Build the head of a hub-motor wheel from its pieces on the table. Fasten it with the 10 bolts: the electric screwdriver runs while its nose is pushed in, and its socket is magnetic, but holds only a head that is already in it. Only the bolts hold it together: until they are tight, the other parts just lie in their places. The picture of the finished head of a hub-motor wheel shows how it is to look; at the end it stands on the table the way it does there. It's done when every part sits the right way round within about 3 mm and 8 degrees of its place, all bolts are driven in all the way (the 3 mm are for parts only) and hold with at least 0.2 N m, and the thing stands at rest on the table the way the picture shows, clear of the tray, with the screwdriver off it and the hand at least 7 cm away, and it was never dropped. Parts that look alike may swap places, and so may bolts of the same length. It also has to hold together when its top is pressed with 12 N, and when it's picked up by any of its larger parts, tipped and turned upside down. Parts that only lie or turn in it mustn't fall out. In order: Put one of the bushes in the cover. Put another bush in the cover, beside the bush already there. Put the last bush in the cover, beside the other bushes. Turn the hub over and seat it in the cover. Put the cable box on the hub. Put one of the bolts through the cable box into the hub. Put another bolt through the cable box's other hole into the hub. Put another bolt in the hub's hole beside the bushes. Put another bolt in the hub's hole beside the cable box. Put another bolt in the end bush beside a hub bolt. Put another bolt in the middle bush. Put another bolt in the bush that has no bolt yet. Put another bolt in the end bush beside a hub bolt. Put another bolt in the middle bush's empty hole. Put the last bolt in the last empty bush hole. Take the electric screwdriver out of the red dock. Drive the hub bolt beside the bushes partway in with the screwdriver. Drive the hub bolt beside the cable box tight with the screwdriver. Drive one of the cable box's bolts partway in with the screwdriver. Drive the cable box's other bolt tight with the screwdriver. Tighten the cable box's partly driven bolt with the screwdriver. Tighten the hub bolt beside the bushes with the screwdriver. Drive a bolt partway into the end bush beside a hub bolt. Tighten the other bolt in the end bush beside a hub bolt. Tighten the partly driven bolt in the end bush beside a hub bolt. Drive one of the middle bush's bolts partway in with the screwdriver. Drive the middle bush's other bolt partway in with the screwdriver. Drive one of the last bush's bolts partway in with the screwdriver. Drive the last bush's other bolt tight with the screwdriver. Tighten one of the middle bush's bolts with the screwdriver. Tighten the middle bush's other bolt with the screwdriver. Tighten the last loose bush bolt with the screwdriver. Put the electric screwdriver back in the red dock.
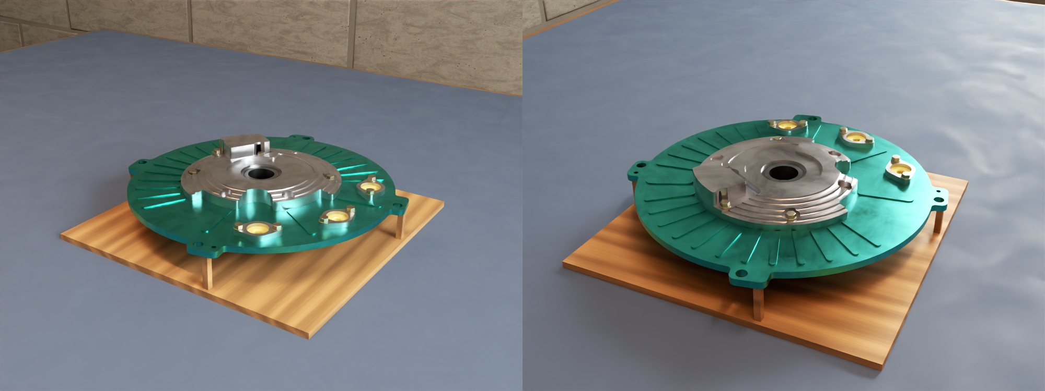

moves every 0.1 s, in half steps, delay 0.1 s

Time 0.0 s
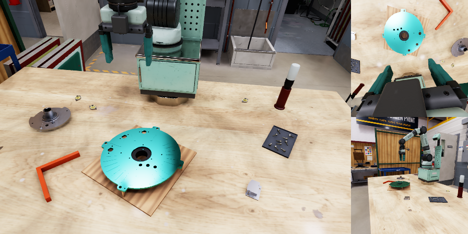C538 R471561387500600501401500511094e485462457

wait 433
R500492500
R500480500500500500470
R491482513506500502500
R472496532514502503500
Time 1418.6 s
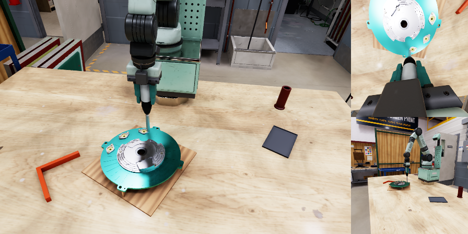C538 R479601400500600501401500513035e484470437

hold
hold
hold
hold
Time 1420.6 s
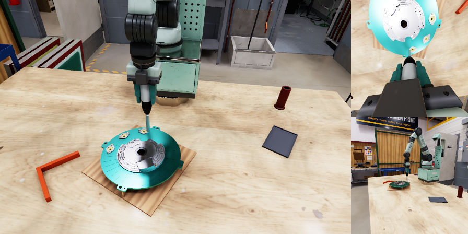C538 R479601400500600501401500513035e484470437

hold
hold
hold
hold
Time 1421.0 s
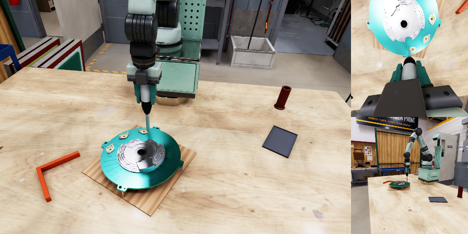C538 R479601400500600501401500513035e484470437

hold
hold
hold
hold
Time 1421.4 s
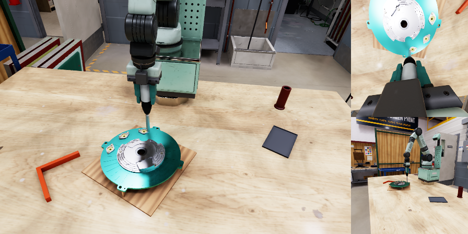C538 R479601400500600501401500513035e484470437

hold
hold
hold
hold
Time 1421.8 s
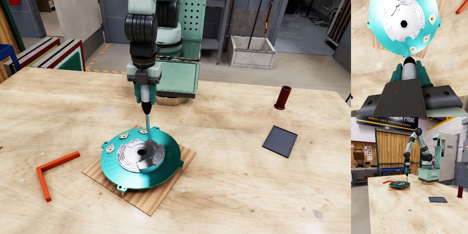C538 R479601400500600501401500513035e484470437

hold
hold
hold
hold
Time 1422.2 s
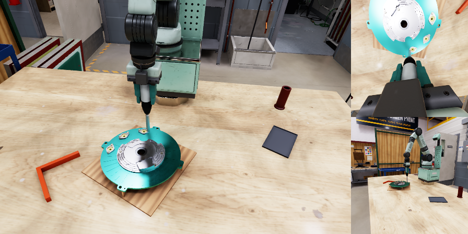C538 R479601400500600501401500513035e484470437

R498506504
R498498504
R498486502
R496472500
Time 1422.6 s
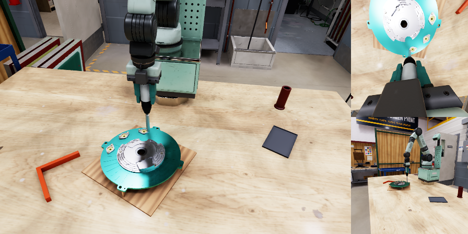C538 R479601400501600500401501513035e484470438

R482464495
R459472482
R441486478
R439496478
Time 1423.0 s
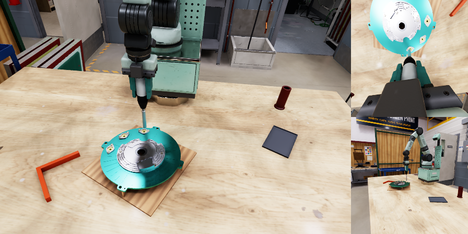C538 R475595399501600501401500513035e483468442

R445498481
R451500485
R459502486
R471508490
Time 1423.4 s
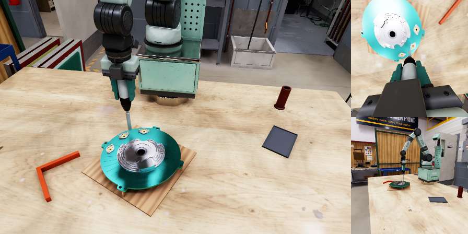C538 R462595395501600501401501513035e477470440

R484510495
R494508496
R500506500
hold
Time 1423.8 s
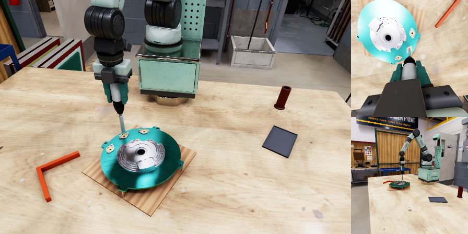C538 R458597393501600501401501513035e474472437

hold
hold
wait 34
R500500498
R498502498
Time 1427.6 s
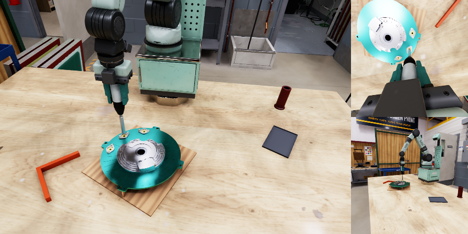C538 R458598393501600501401500513035e474472437

R498504500
R500504500
R500504500
R500504500
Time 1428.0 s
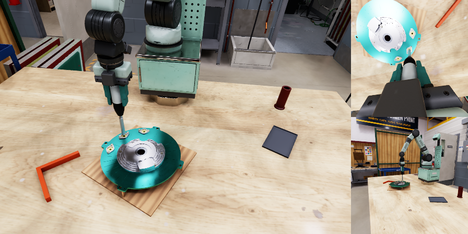C538 R458599393501600501401501513035e474472436

R500504500
R500504500
R500504500
R500504500
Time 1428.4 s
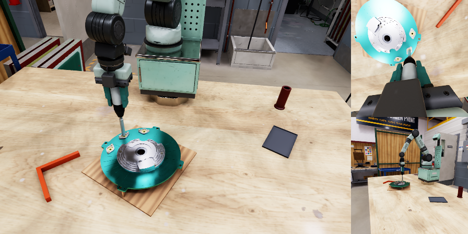C538 R458600393501600501401500513035e474473435

R500502500
R500502500
R500504500
R498504500
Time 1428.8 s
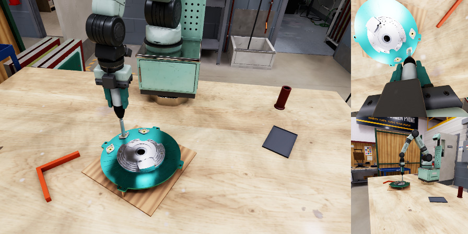C538 R458601393501600501401500513035e473474434

R496504500
R496504498
R500504496
R502502496
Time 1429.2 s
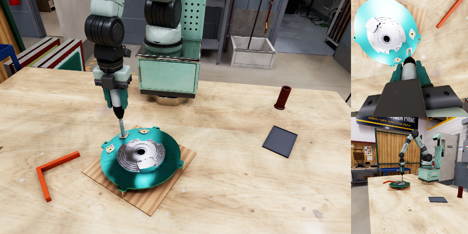C538 R458601393501600501401501513035e473474434

R504502498
R506504500
R506504502
R506502504
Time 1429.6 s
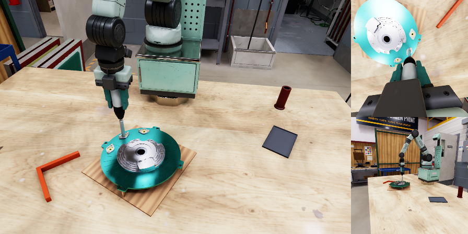C538 R458601393500600502401500513035e474474433

R504502506
R500504506
R498504506
R496502506
